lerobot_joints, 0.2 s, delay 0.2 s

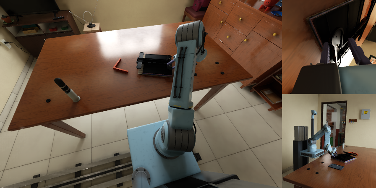R joints 19 52 -31 94 37 97 90, 548 -218 45, 26 66 -71, 25 66 71, 45. Torso joints 417. Base. Camera 7 168 630, 52 -13 -84, -24 -97 0
{"j1.pos": 18.7, "j2.pos": 52.1, "j3.pos": -30.7, "j4.pos": 93.8, "j5.pos": 36.7, "j6.pos": 96.7, "j7.pos": 90.4, "grip.pos": 62, "t1.pos": 416.6, "forward.pos": 0.0, "left.pos": 0.0, "turn_left.pos": 0.0}

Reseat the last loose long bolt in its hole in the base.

{"j1.pos": 18.5, "j2.pos": 52.2, "j3.pos": -30.7, "j4.pos": 93.8, "j5.pos": 37.0, "j6.pos": 96.5, "j7.pos": 90.5, "grip.pos": 62, "t1.pos": 416.6, "forward.pos": 0.0, "left.pos": 0.0, "turn_left.pos": 0.0}
